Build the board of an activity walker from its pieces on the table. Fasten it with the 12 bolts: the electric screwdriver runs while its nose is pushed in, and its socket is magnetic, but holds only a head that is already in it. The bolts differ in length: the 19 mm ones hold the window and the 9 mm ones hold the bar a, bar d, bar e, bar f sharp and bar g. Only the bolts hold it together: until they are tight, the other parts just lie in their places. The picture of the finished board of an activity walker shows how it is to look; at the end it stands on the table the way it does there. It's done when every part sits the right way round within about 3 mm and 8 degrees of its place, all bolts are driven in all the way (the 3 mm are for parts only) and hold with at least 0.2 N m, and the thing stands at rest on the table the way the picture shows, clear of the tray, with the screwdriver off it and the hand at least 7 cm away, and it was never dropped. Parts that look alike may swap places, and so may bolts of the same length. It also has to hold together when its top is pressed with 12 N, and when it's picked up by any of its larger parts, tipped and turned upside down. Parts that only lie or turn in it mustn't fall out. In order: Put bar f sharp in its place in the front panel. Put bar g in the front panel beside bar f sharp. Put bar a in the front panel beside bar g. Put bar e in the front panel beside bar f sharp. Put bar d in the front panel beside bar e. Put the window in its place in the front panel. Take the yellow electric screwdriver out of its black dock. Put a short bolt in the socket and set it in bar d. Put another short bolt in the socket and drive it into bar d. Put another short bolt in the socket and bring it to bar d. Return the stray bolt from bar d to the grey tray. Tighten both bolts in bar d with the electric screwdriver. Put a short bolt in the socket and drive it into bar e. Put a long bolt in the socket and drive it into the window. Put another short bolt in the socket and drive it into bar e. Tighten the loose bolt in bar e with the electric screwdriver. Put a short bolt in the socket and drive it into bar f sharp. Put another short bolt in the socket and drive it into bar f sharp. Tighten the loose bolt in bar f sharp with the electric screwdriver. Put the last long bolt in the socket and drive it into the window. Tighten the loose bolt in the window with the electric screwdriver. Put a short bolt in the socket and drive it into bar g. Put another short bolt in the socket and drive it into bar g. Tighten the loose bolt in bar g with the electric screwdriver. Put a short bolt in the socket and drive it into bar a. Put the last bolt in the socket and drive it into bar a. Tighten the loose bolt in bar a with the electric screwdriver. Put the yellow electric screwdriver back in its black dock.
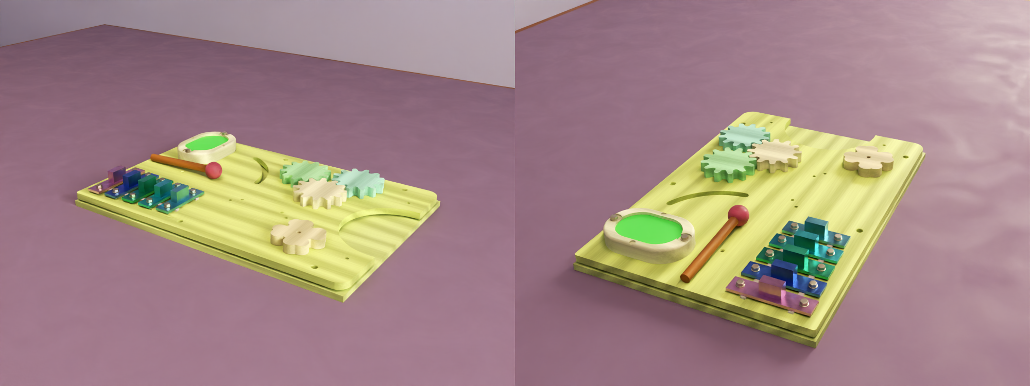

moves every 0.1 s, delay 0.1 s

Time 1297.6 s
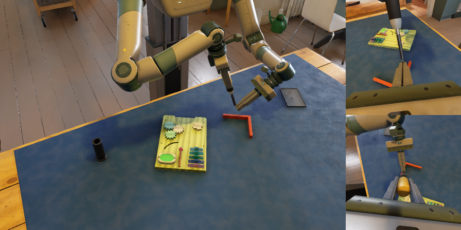C544 R559683496536593511505510401034e458649467 L574724501426562476469500595002e608691600

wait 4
L500498501
hold
hold
hold
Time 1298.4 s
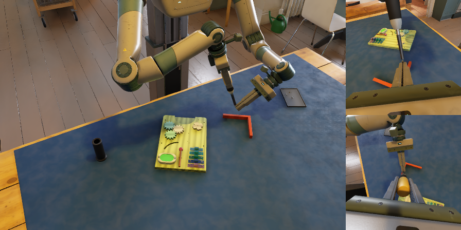C544 R559683496536593511505510401034e458649467 L574724501426562476469500595002e608691600

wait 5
L499498501
L499496502
L498495502
L498494502
L497495501501500500500
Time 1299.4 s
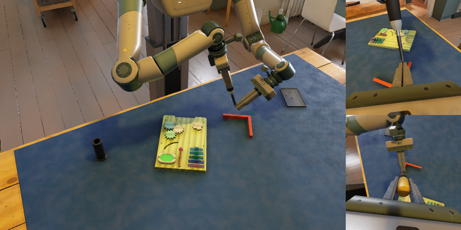C544 R559683496536593512505510401034e458649467 L574723501426562476469500595002e608691600

L498495501
hold
hold
L499498501
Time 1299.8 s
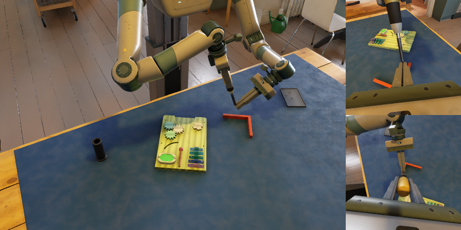C544 R559683496536593511505510401034e458649467 L573722501426563476469500595002e608691600

L500498500
L499497501
hold
L498498501
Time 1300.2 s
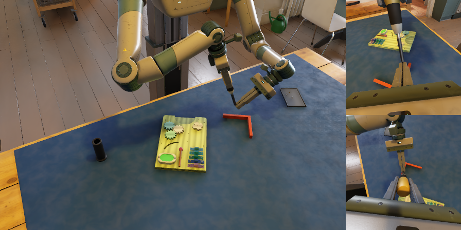C544 R559683496536593512505510401034e458649467 L573721501426563476469499595002e608690600

R500499500499500500500 L498498500
L499498499
R500499501 L500497499
L500497501
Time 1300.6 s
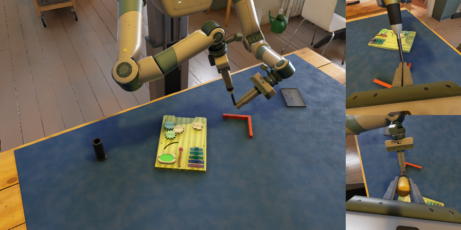C544 R559683496535593511505510401034e459649466 L573721501426563476469499595002e608690600

R499499501500500500500
L498498502
R500500501500501500500
R500500501503508501500 L498498500
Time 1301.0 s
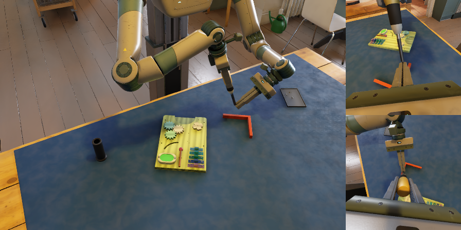C544 R559683496536593511505510401034e458649466 L573721501426563476469499595002e608690600

R500500501506516502500
R500500501508523503500
R500500501509526503500 L499497500
R499500501510527503500 L499497501
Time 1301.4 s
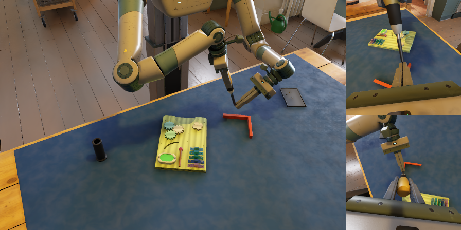C544 R559683496535593511488516402034e459650467 L573721501426563476469499595002e608690600

R499500501510528503500
R499500501510528503500
R499500501510528503500
R499500501510528504500
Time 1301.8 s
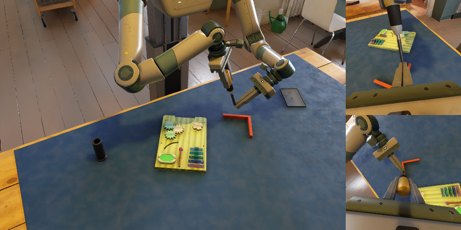C544 R558683496535593511459526413034e460654470 L573721501426563476469499595002e608690600

R499500501510528504500 L500499500
R499499501510527504500
R499499501510527504500 L500499501
R499499501510527504500
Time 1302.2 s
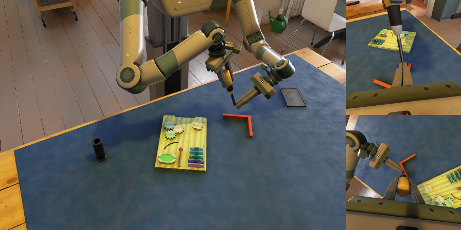C544 R558683496535593511433533433034e461657472 L573721501426563476469499595001e608690600

R499499501510527504500e501499500
R499499501510527504500
R499499501510526504500e501498499 L499499500
R499499501507520503500
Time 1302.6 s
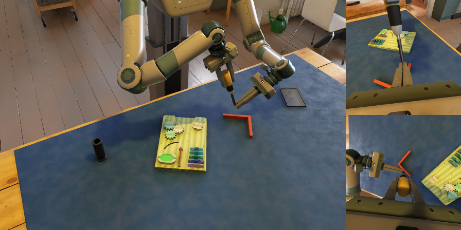C544 R558683496535593511416536461034e461659473 L573721501426563476469499595001e608690600

hold
L500499501
hold
hold
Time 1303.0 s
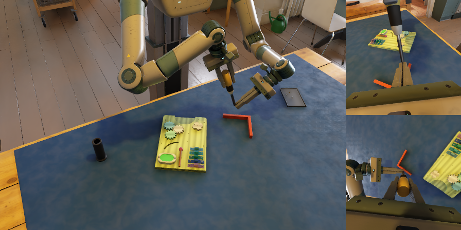C544 R558683496534593510410536474034e462659474 L573721501426563476469499595002e608690600

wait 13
L499499501499500500514
L499499501499500500507
hold
hold
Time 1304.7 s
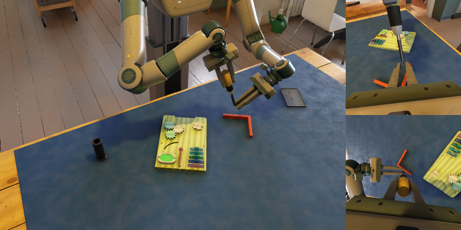C544 R558683496534593510410536474034e462659474 L573721501426563476469500595016e608690600

L501499501
L506498503
R499497500 L514497507500500498500
R496495498 L527498513500501495500
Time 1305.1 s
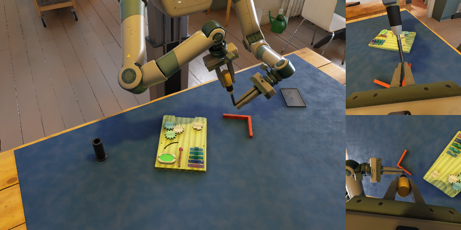C544 R558683496534593510410536474034e462659474 L573721501426562476469500595008e608690600

R491493492500500501500e493490492 L539500520500502491500
R483494481499500504500e484476483 L551503528501503486500
R475496470498500506500 L558505533501504482500
R467499460497500508500e472471481 L561507536501505479500
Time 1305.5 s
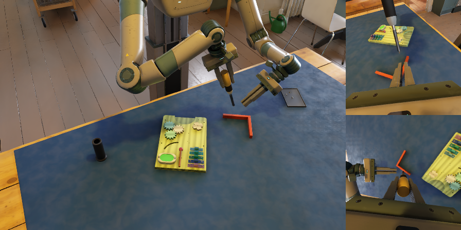C544 R556682493533594510410535474034e460657472 L584721506431568477471503596008e615688604

R462502457497500508500 L562508537501506478500
R461504455496500509500 L562508538502507477500
R462506454496500509500 L563508538502507477500
R462507454496500510500 L563508538503507477500
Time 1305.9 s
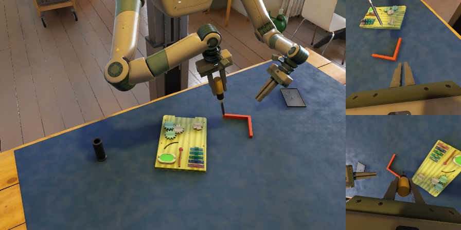C544 R545683480524597507407525473034e451648467 L604724517448583481478508597008e626682613

R461508453497500510500 L564508539503507477500
R460508452496500510500 L564508540504508477500
R461508452496500509500 L564507541504508477500
R462508453496501509500 L565506541505508478500
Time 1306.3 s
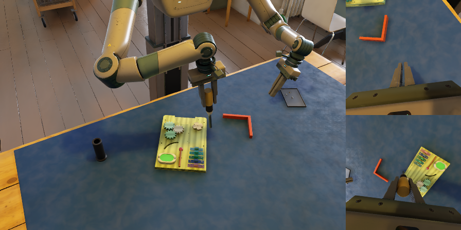C544 R533686465513599504405514472034e443643465 L625727530469594487488509599008e636674622

R464508456497501509500 L564505540505508478500
R469512462497500508500 L563506539506508479500
R475515471497500506500 L558509535506507480500
R485517483 L547514529505506484500
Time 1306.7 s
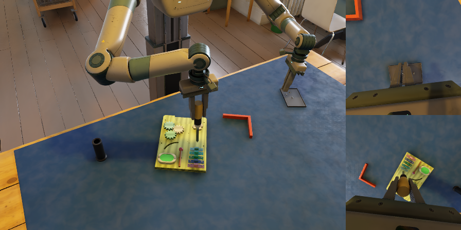C544 R522690450503600500404503472034e438639464 L646729542492600494499506600008e643666631

R493515492 L534518521504504488500
R497510497 L520519512502503492500
R499506500 L510516505
L503510502
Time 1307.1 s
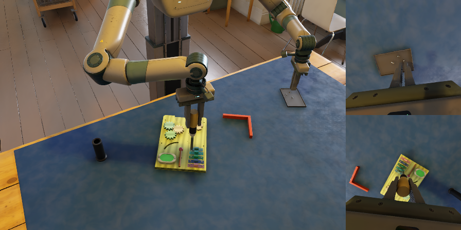C544 R518695445500600499404500472034e436639465 L659734550507600499505501600008e645662635

R499500501
hold
hold
hold
